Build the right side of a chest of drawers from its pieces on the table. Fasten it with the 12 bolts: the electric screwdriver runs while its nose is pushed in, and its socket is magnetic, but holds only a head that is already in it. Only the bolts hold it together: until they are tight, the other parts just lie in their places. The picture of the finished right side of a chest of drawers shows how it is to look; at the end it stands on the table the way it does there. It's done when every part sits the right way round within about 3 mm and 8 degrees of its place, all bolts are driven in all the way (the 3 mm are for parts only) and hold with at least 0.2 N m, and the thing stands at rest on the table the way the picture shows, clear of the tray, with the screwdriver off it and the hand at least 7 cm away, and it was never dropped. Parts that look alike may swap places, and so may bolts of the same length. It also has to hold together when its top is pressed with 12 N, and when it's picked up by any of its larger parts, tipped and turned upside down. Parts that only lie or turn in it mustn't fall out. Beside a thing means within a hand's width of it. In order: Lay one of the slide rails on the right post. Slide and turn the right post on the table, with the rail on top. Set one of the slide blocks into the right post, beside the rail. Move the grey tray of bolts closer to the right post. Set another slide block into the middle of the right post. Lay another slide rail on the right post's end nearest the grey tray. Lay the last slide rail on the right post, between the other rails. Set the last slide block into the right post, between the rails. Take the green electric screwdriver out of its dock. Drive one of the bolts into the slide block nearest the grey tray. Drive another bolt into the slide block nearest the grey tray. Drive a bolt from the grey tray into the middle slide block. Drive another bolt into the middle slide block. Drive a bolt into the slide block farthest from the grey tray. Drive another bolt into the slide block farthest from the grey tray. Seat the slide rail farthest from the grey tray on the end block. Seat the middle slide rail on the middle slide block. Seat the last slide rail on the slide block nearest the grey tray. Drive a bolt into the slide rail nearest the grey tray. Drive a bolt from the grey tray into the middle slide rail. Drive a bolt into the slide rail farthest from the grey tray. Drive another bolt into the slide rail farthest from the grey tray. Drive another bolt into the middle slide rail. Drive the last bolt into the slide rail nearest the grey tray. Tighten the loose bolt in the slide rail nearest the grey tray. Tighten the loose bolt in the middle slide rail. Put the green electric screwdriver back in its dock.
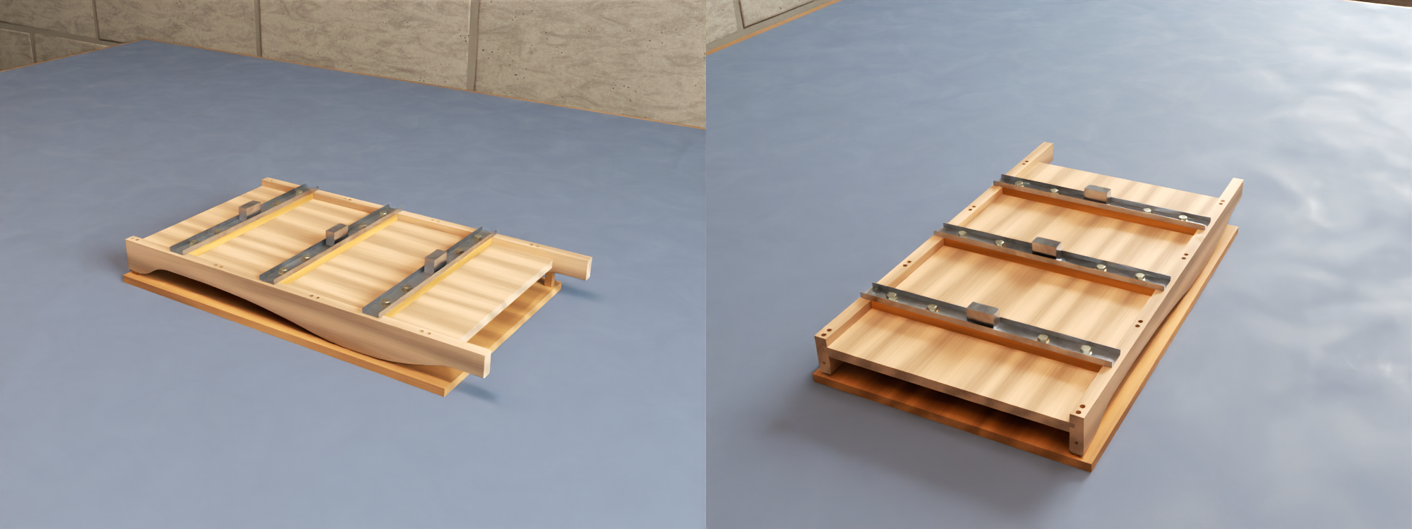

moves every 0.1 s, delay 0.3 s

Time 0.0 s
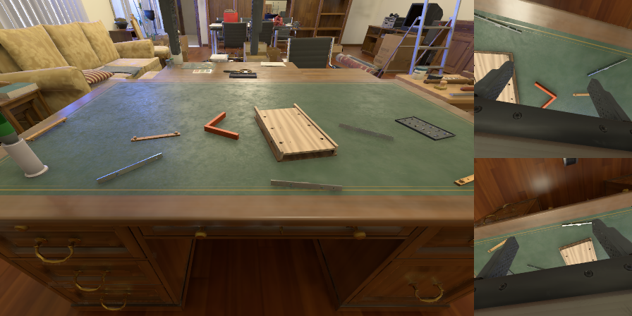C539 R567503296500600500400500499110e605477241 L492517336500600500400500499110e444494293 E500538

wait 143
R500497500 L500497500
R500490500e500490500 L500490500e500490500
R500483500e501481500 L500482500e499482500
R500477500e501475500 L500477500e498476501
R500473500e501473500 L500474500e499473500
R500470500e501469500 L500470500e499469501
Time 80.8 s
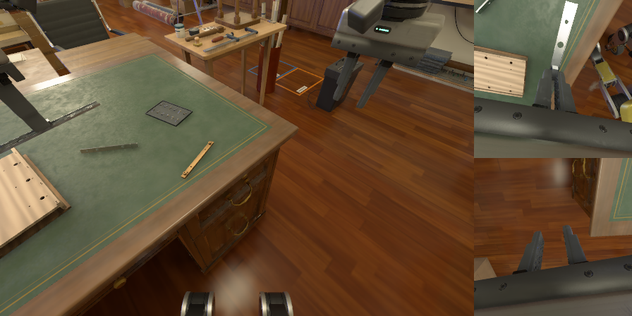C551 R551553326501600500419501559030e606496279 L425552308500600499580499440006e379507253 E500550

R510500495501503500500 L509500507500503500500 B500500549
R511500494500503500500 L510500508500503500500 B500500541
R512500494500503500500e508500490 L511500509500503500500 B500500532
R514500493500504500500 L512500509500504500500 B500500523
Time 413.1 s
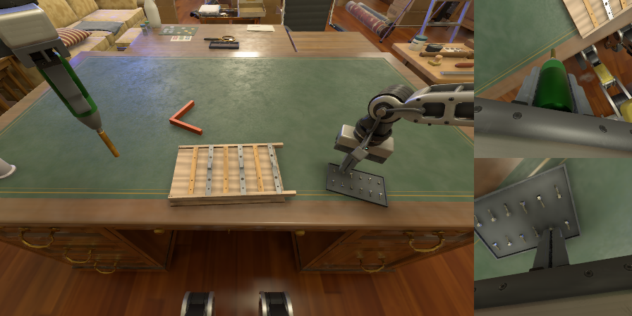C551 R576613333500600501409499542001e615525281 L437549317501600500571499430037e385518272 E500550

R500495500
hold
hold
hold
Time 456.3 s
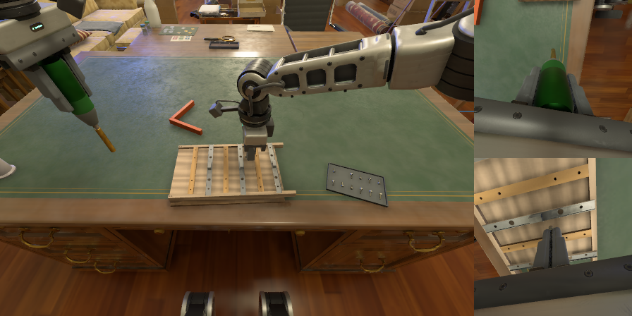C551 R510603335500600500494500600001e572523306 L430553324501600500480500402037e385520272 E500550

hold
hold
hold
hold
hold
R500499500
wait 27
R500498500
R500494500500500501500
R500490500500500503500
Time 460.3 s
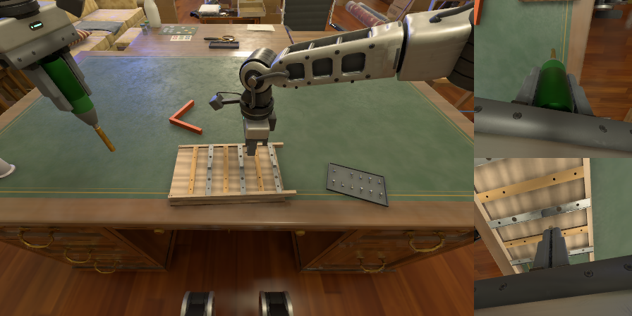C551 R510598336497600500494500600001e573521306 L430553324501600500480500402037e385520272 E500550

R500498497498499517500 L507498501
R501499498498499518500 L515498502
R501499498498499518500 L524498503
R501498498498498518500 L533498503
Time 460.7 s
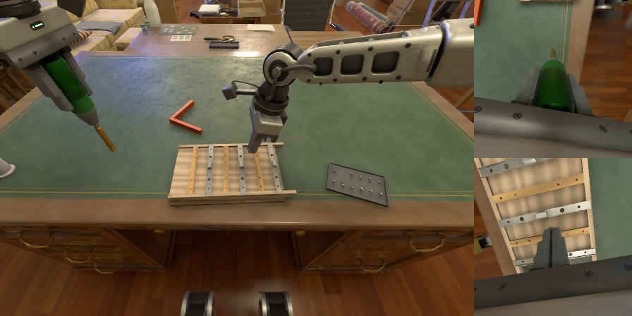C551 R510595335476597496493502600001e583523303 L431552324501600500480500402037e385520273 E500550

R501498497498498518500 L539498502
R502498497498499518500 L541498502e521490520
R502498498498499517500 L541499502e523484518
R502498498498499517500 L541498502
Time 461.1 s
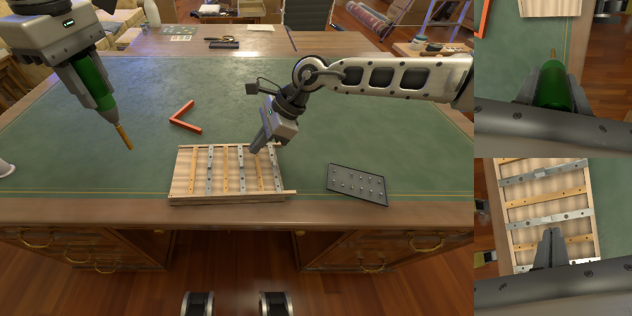C551 R511595334452587492490503599001e595531298 L442552326500600500480500402037e390519279 E500550

R502498498498499518500 L541498503
R503498498498499518500 L542498504
R502497498498499518500 L541498503
R502497498498499518500 L541497502
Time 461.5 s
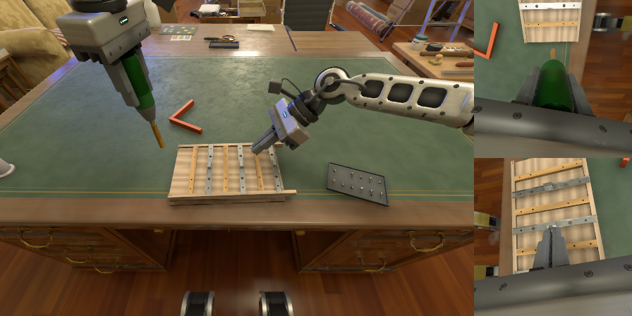C551 R512593333431571489487504599001e602540293 L460552327500600499480500402037e400514287 E500550

R503496498498499517500 L541496504
R503496498498499517500e501517491 L542496504e536491513
R502496498498498518500 L542498502
R502496498499499517500 L542499502
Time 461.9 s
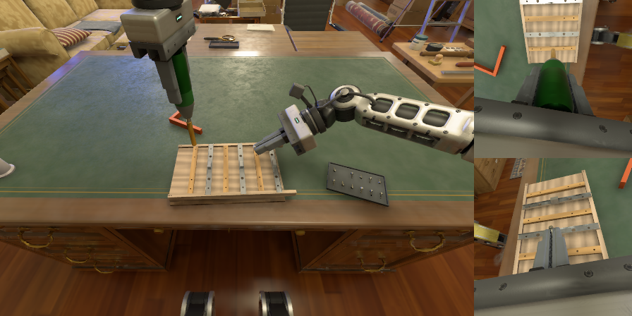C551 R513592332415550485485503599001e606550287 L478551329500600499480499402037e413512296 E500550

R503496498499499515500 L542498503
R503496499499499511500 L539497504
R502497500499499508500 L534497503
R501498500499500505500 L525498502
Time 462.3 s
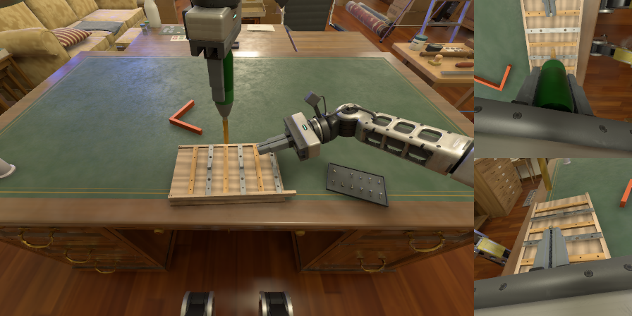C551 R514591331405526483483502598001e606558283 L497551330500600499480499402037e429509301 E500550

R501500500 L517499501
L509499500
R500500500 L503499500
hold
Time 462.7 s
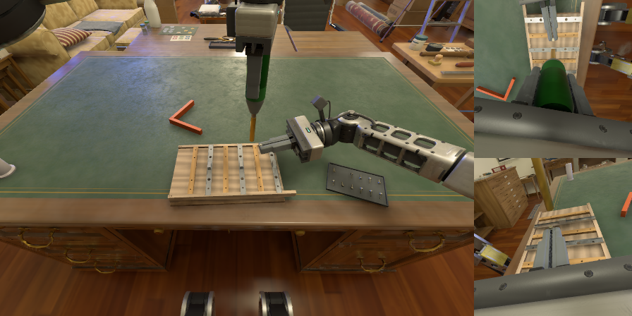C551 R515590331403516482482501598001e605562282 L510550332500600499480500402037e444509303 E500550

L500499500
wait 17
L501500499
L503501499
L505501499
L506502500
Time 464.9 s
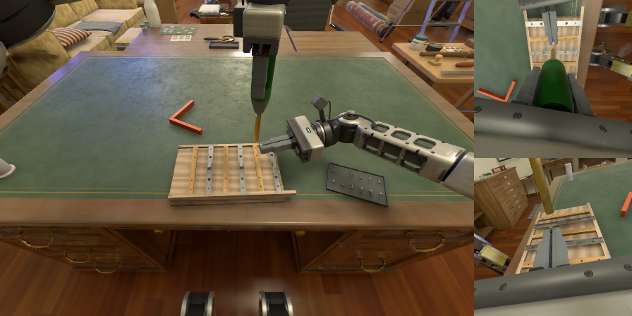C551 R515590331403516482482501598001e605562282 L512551332500600500480500402037e446509303 E500550

L506502500
L505502499
L503502499
L500502500
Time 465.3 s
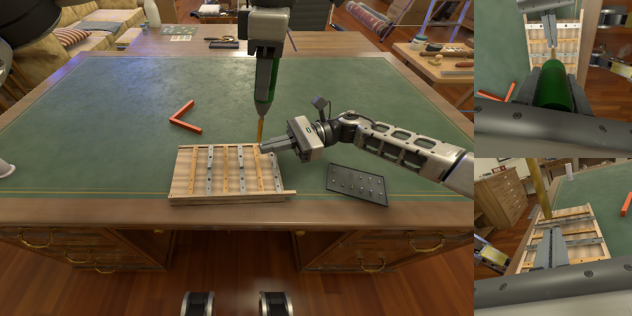C551 R515590331403516482482501598001e605562282 L514552332500600500480500402037e448509303 E500550

L500502501500494500500
L500501501500486500500
L500500499500481500500
L499499498500480500500
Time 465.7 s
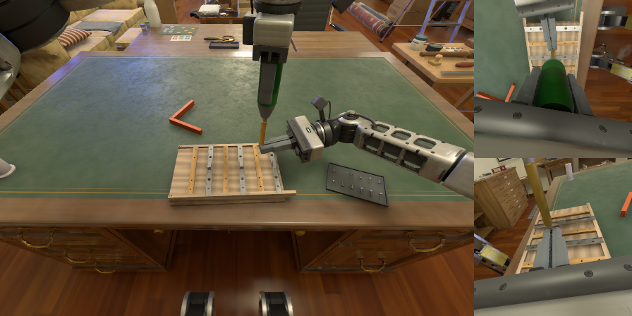C551 R515590331403516482482501598001e605562282 L515553331500600500480500402037e449510304 E500550

L500499498500481500500
L501499499500481500500
L501499500500481500500
L501499501500481500500
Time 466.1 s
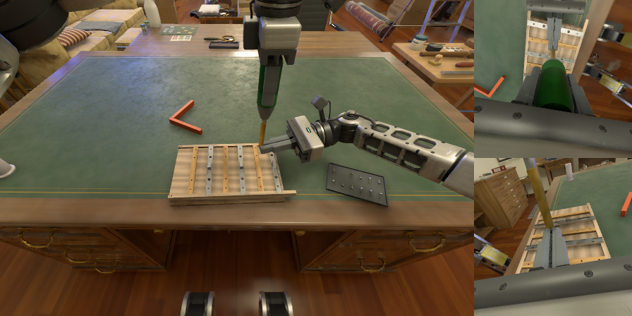C551 R515590331403516482482501598001e605562282 L515554331500600500506499400037e449510304 E500550

L500499500500481500500
L499499499500481500500
L499499499500481500500
R500499500 L500500499500481500500
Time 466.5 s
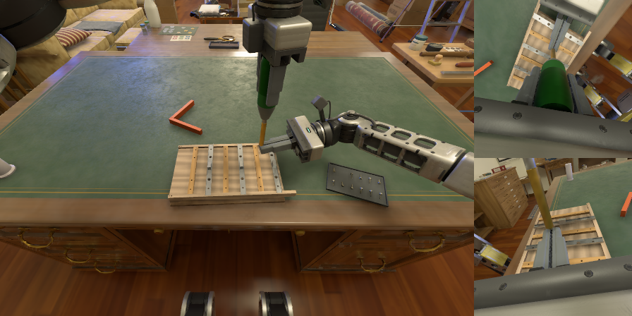C551 R515590331403516482482501598001e605562282 L515554331501600499534499406037e449509303 E500550

L500499499500481500500
L500499500500481500500
L499499500500481501500
L499500501500481501500
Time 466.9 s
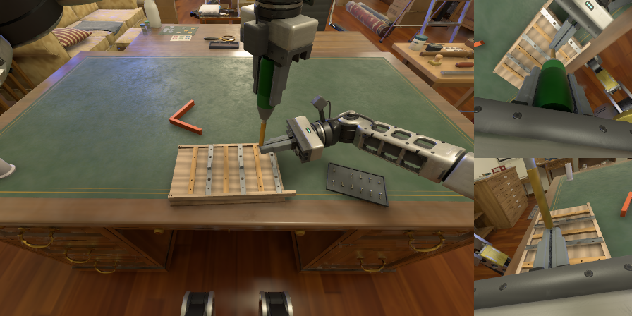C551 R515590331403516482482501598001e605562282 L515554331501600500563499422037e449508303 E500550

L500500500500481500500
L500500499500481500500
L500499499500481500500
L501499499500481500500e501494498
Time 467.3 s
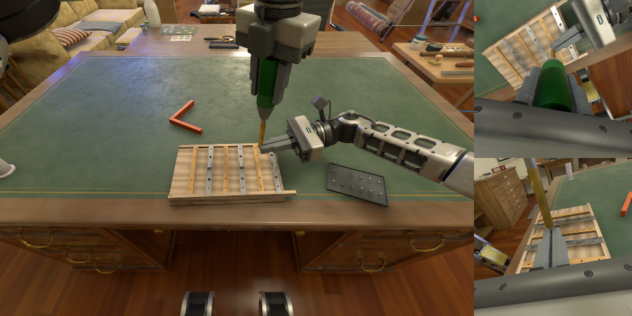C551 R515590331403516482482501598001e605562282 L515554331500600499580500440037e449507303 E500550

L501500500500487500500
L500501500
L500502500
hold
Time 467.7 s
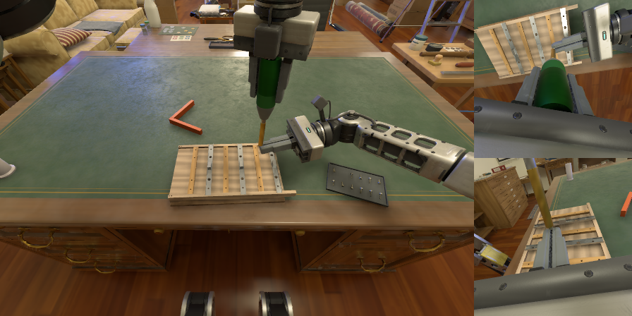C551 R515590331403516482482501598001e605562282 L515554331501600499594499466037e449506302 E500550

hold
hold
hold
hold
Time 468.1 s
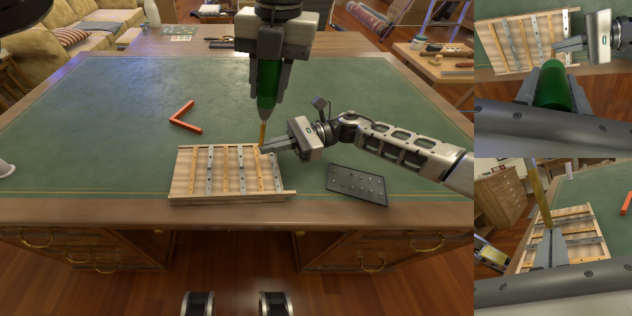C551 R515590331403517482482501598001e605562282 L515554331501600499595499470037e449505302 E500550

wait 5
L500499500
L500496500
L499493497
L499490495
R500502499 L498490494
L497493493
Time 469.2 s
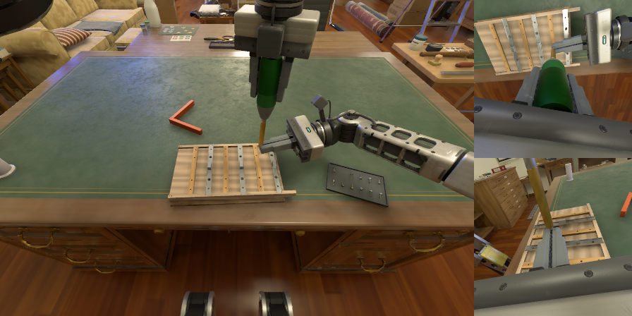C551 R515589331403516482482501598001e605562282 L515554331500600499595499470037e449505302 E500550

L498496495
L499497498
hold
hold
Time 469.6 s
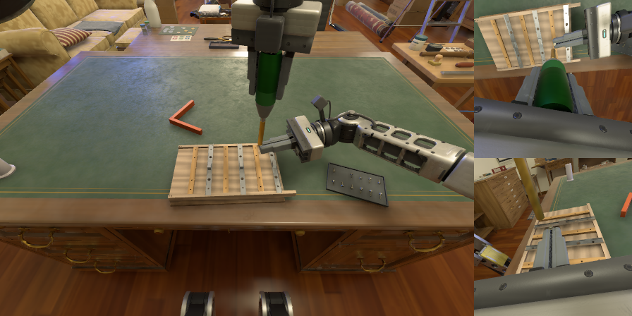C551 R515590331403516482482501598001e605562282 L514551328501600500595499470037e447503301 E500550

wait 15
L501500501
L501501502
L501502504
L502503506
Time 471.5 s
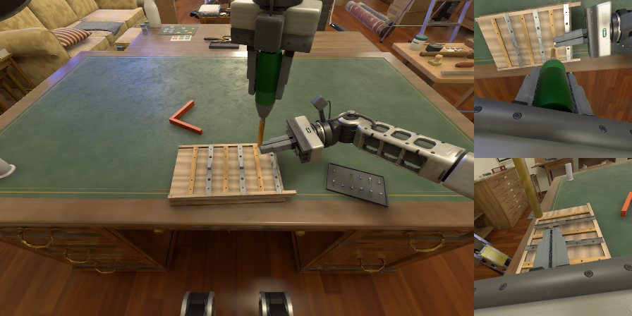C551 R515590331403516482482501598001e605562282 L514551328501600500595499470037e447503301 E500550

L502502505
L502501504
L501501502
L501502501
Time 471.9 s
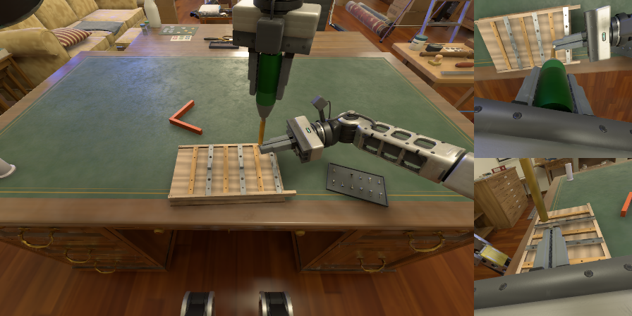C551 R515590331403516482482501598001e605562282 L515552330501600499595499470037e448504302 E500550

L500502500500506500500
L500502500500514500500
L500501500500519500500
L499500500500519500500
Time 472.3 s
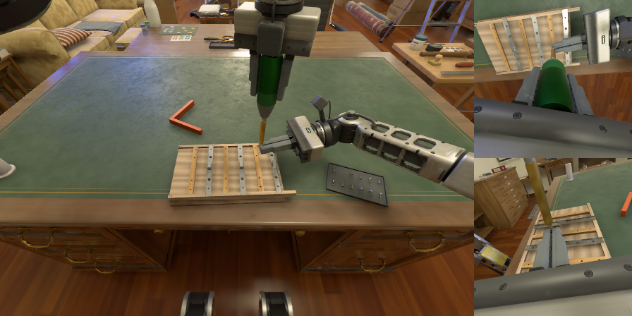C551 R515590331403516482482501598001e605562282 L515553331500600500595499469037e449505302 E500550

L499500500501519500500
L500499500500519500500
R500499500 L501499500500519500500
L500500501500519500500
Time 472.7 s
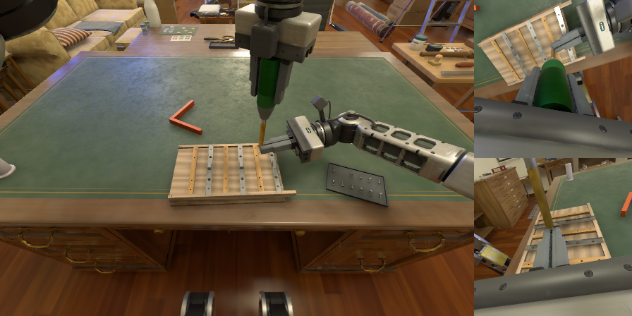C551 R515590331403516482482501598001e605562282 L515554331500600500583500444037e449506302 E500550

L499500501500519500500
L498499500500519500500
L499499499500519500500
L500499499500520500500
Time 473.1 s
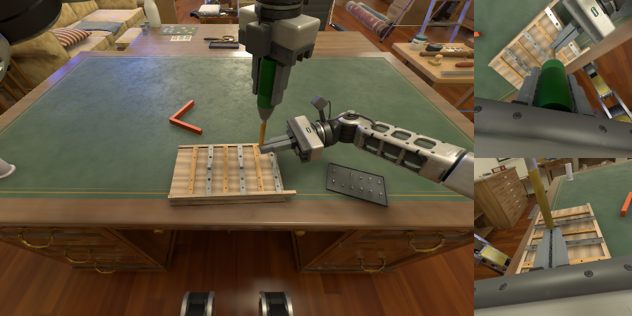C551 R515590331403516482482501598001e605562282 L515554331500600500563499423037e449507303 E500550

L501499500500520500500
L501499500500519500500
L501499500500519500500
L500499500500519500500
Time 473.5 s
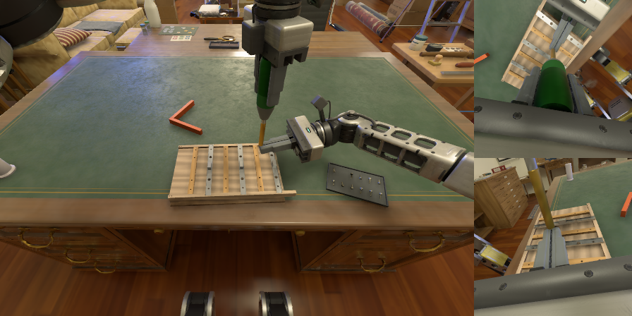C551 R515590331403516482482501598001e605562282 L515554331501600500538500407037e448509303 E500550

L499499500500519500500
L499499499500519499500
L500499500499519500500
L501499500499519500500
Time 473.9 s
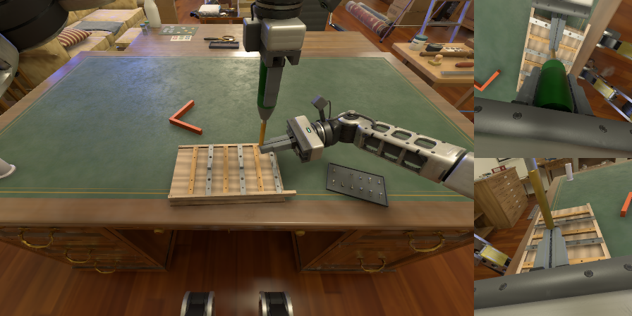C551 R515590331403516482482501598001e605562282 L515554331500600500510500400037e449509303 E500550

L501499500500513500500
L500500500
hold
hold
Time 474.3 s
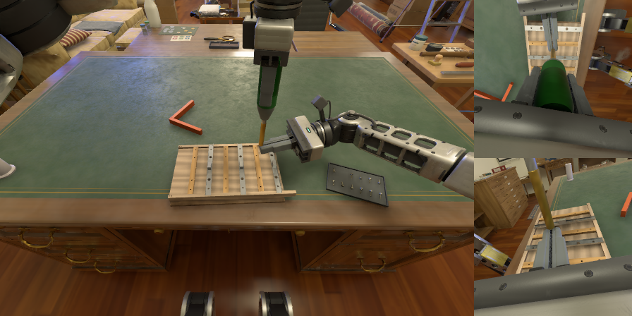C551 R515590331403516482482501598001e605562282 L515554331500600500482500402037e449510304 E500550

hold
L500499499
hold
hold
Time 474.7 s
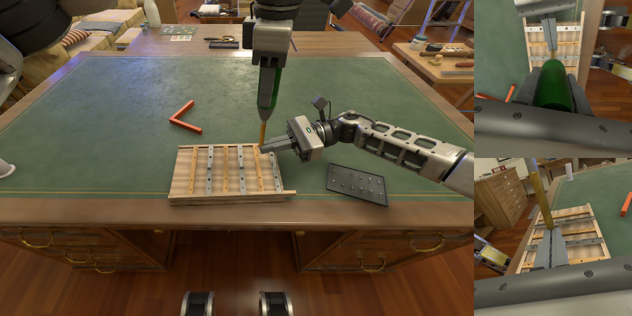C551 R515590331403516482482501598001e605562282 L515555332500600500480500402037e449511304 E500550

hold
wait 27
R500501500500500500515
hold
hold
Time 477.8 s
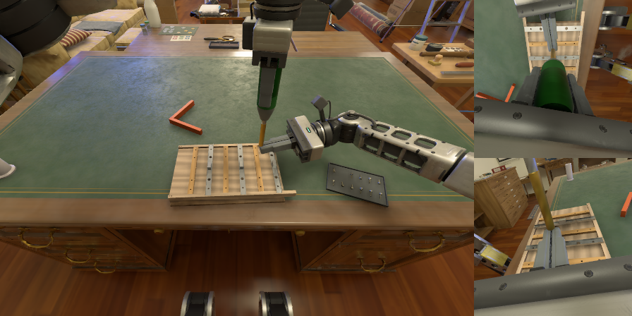C551 R515590331403516482482501598001e605562282 L515555331500600500481500402037e449511304 E500550

hold
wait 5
R503499501
R508498501
R514498501501499498500 L500498500
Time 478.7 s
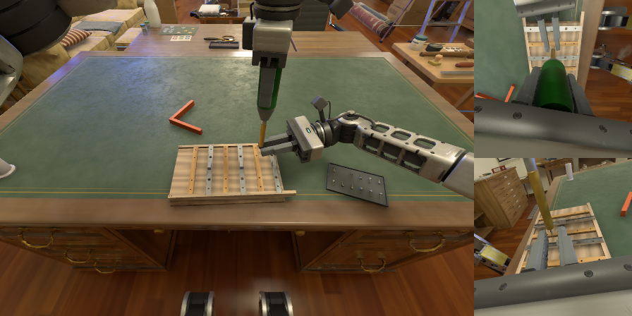C551 R515590331403516482482501598015e605562282 L515555331501600500481500402037e449511304 E500550

R518498501503498496503 L501498501
R521500499505496494500 L500500503
R523502496506494492495 L499505505
R522504495508493489500 L498512509
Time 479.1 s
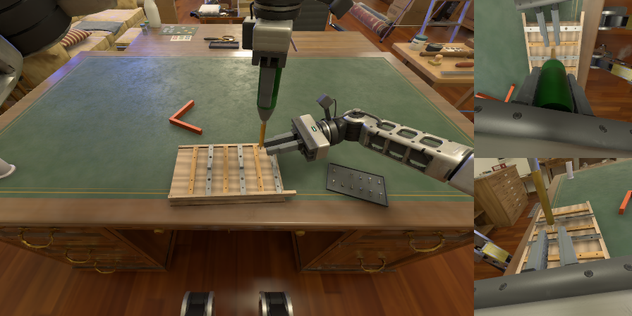C551 R520589332404519481480500598018e607560281 L515555332501600500481500402037e449511304 E500550

R520505494509492488500 L498517512
R521507494509491487500 L499519514
R522508494510491487500 L500519514
R522506495510492487500 L500515511
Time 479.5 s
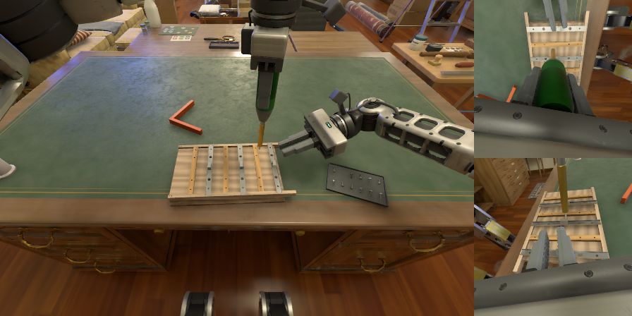C551 R529591330409533475472493596013e609557281 L514559335500600499481500402037e449512304 E500550

R521505495510492487503 L500509507
R521505495510492487500e507484499 L500503503
R521506494509491487494 L500500500
R521506494509491487500
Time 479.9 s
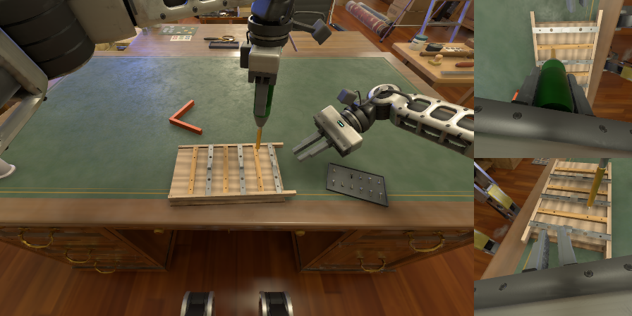C551 R538593328421554471458486590013e612551280 L514566340500600499481500402037e451517305 E500550

R521506494510492487500
R522506495510492486500
R523505496509491486500
R523504496509491487500
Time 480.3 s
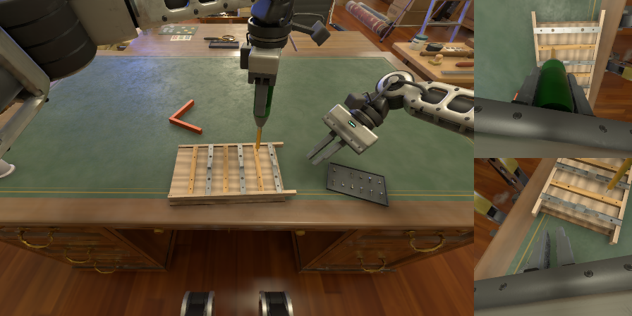C551 R549596325439574472442483580010e616544278 L514567340501600500480500402037e451517305 E500550

R523502496510492487500
R523503496510492487503
R522504496509492487500
R522504496509492487496
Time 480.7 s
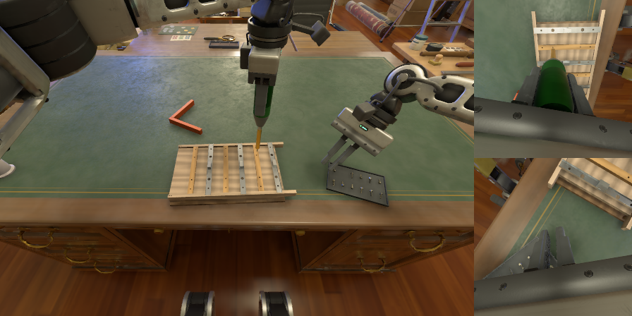C551 R558598324456587476431484570010e618541276 L514567340501600500480500402037e451517305 E500550

R521503496510491487500
R522503496510491487500
R522504497509492487500
R519507498508493489500
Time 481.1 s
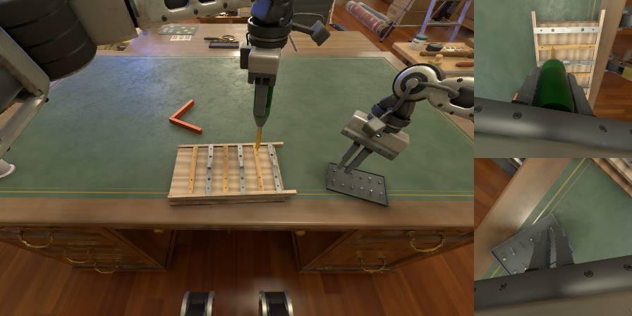C551 R568599323477596486420489559009e621538272 L514567340501600500480500402037e451517305 E500550

R516511498506495491500
R511515498504497494500
R506517499502498497500
R502515500501499499500
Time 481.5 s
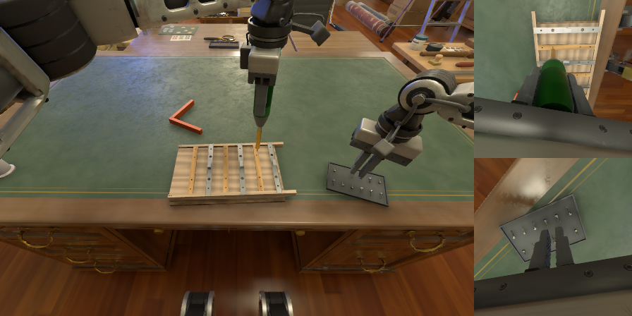C551 R576602322495600498413497548009e624537267 L514566340501600500481500402037e451517305 E500550

R500511500
R500506499
hold
hold
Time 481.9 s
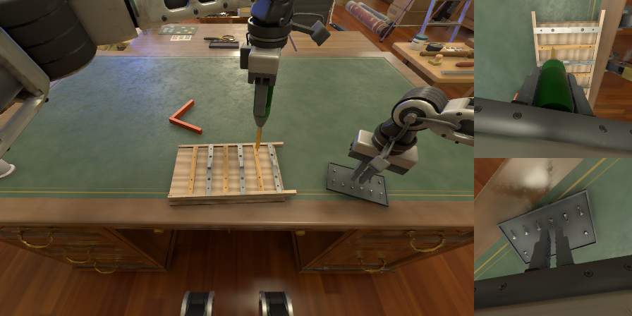C551 R579608321499600501411499546009e624538266 L514567340500600500480500402037e451517305 E500550

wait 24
R500503500500499499500 L500500500
R500506500500498499500 L500502500
R499508500499498500500 L500505500
R499509499499498500500 L500506500
R500508499 L500505500
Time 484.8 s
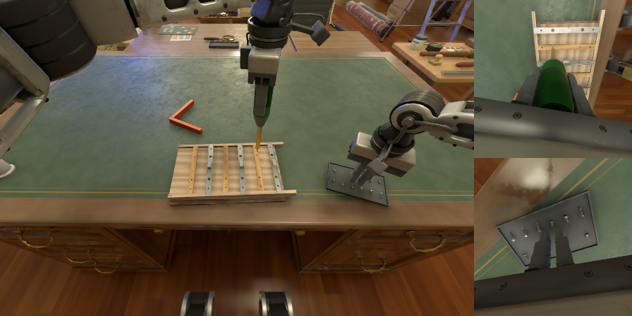C551 R579610321500600501411499546009e624539267 L514567340501600500480500402037e451517305 E500550

R500506500 L500504500
R499504500 L500502500
R499503500 L500501500
L500500500
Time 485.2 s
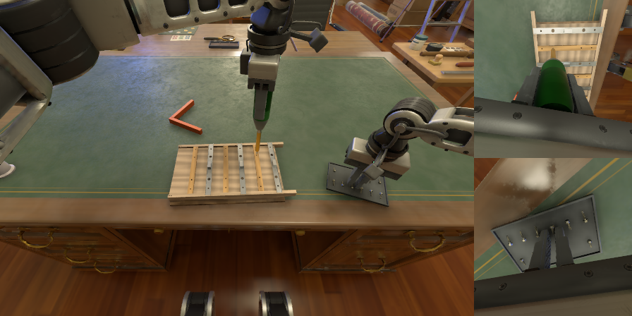C551 R579613321500600500410500543009e623540267 L514569340500600500480500402037e451519305 E500550

R500502500500500500491 L501501500
L500500500
L499500499
L500500499
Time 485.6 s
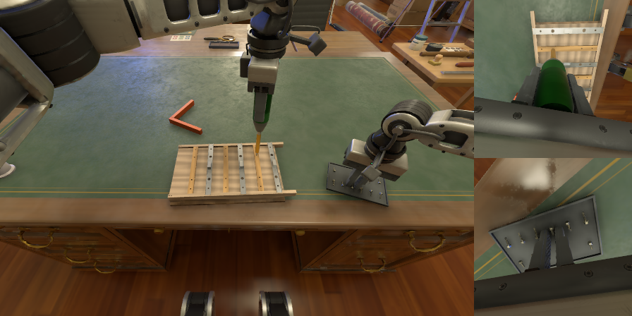C550 R579614321500600500410500543009e623541268 L514571340501600500480500402037e451519306 E500550

L502499499
L502499500
L501499502
L499499502
